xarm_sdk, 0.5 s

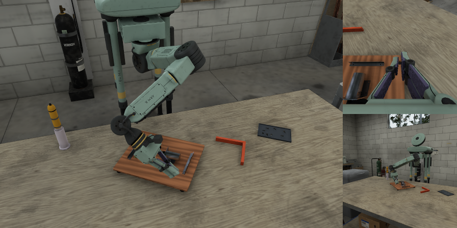R 802 -38 91, 46 61 -64, 80 -60 0, 6. Base. Camera 1392 -207 779, -78 22 -58, 28 96 -1
arm.set_servo_cartesian([802.4, -38.3, 91.3, -179.6, -50.1, 52.7])
arm.set_gripper_position(42)
base.move(0.0, 0.0, 0.0)

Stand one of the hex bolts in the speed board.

arm.set_servo_cartesian([723.7, -76.4, 98.6, -179.7, -12.3, 51.4])
arm.set_gripper_position(0)
